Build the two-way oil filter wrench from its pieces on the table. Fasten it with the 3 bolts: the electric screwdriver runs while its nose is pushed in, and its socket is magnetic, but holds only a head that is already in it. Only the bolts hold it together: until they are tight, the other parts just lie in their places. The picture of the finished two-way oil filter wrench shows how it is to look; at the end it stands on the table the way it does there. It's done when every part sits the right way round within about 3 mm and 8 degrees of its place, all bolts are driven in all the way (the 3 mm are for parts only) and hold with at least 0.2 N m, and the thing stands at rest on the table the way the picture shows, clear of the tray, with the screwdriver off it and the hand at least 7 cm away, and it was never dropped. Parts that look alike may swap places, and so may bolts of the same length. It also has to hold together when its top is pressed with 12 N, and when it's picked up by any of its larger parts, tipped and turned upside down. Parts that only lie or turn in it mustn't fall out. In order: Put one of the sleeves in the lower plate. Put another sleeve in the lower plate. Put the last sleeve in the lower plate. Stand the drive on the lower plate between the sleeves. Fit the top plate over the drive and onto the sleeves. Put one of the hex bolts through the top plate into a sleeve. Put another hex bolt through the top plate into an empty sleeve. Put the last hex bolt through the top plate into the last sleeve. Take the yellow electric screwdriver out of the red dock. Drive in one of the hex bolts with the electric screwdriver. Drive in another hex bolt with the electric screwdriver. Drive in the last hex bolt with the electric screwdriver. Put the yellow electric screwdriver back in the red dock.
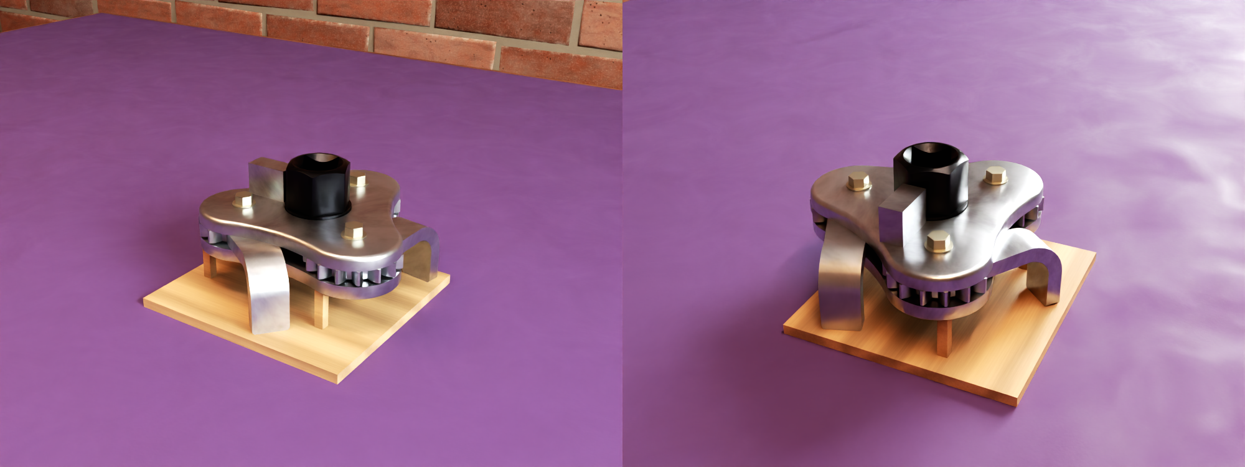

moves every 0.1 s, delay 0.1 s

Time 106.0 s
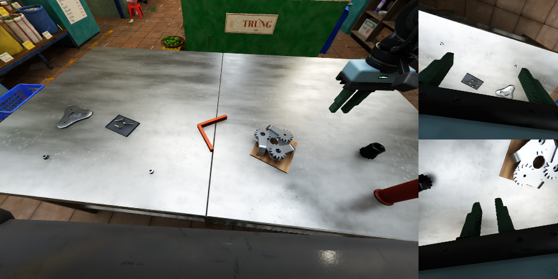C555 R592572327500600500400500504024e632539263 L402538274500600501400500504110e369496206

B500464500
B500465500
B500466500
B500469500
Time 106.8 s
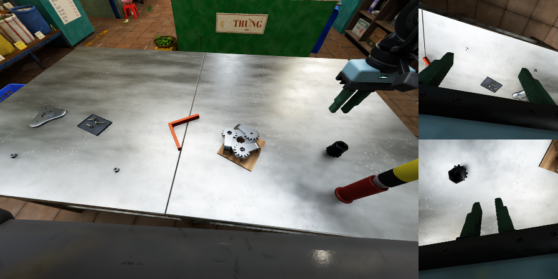C555 R592572327500600500400500504024e631539264 L401538274499600501400499504110e368496206

B500489500
B500494500
hold
hold
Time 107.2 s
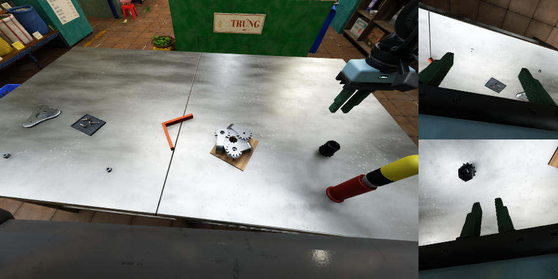C555 R592572327500600500400500504024e630539264 L401538274499600501400499504110e366496206

hold
hold
hold
hold
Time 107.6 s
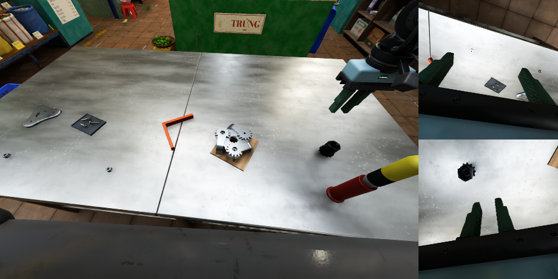C555 R592572327500600500400500504024e630539264 L402538274500600501400500504110e367496206

hold
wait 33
L495502502500500500494
L487507506
L479511510500500500487
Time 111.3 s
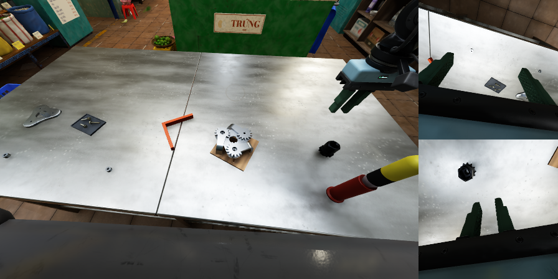C555 R592572327500600500400500504024e630539264 L400539275499600501400499504104e366497207

L472515513
L466518515500500500489
L462521517
L461523517500500501489
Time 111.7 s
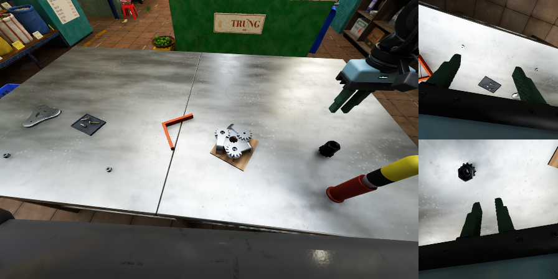C555 R592572327500600500400500504024e630539264 L387546281500600501400500504083e362504209

L461524517
L461525517500499501490
L462526517
L463527517501500500490
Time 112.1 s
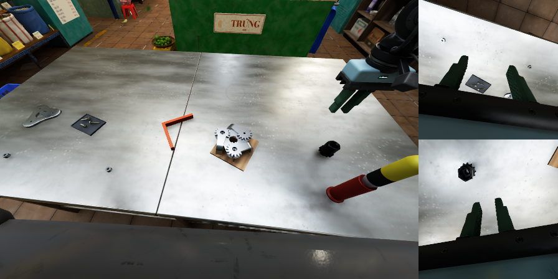C555 R592572327500600500400500504024e630539264 L370556288500600500400500503062e359510212

L464528517
L464529517500500501492
L465530516
L465531516500500501496
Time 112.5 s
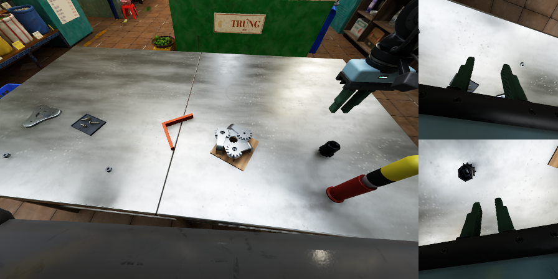C555 R592572327500600500400500504024e630539264 L354569295500600500400500504044e357518219

L465531516
L466532516
L466533516
L467533516
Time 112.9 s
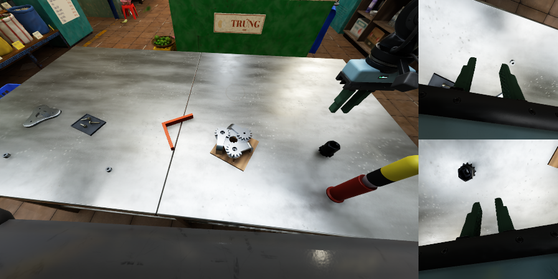C555 R592572327500600500400500504024e630539264 L339583301500600500400500504040e355532227

L467533516
L469532515
L472530514
L478525511
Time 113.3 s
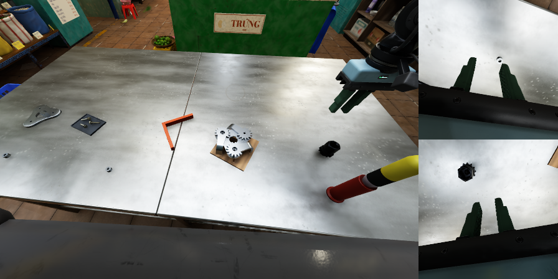C555 R592572327500600500400500504024e630539264 L327595307500600500400500504040e357549236

L486521507
L492515503
L497507501
hold
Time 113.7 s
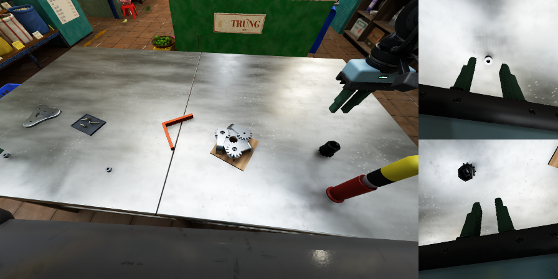C555 R592572327500600500400500504024e630539264 L321604310500600500400500504040e360555244

hold
hold
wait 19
L500502500500500500495
L500507501
